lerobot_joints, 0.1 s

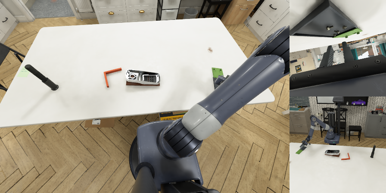R joints 57 52 103 152 39 13, 425 -439 45, 70 -53 -48, 60 80 0, 26. Torso joints 430. Base. Camera 4 146 676, 47 -4 -88, -10 -100 0
{"j1.pos": 56.6, "j2.pos": 52.4, "j3.pos": 102.9, "j4.pos": 152.0, "j5.pos": 39.0, "j6.pos": 12.7, "grip.pos": 23, "t1.pos": 430.0, "forward.pos": 0.0, "left.pos": 0.0, "turn_left.pos": 0.0}

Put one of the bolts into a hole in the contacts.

{"j1.pos": 57.1, "j2.pos": 53.9, "j3.pos": 101.7, "j4.pos": 150.2, "j5.pos": 39.5, "j6.pos": 13.3, "grip.pos": 20, "t1.pos": 429.9, "forward.pos": 0.1, "left.pos": 0.0, "turn_left.pos": 0.0}
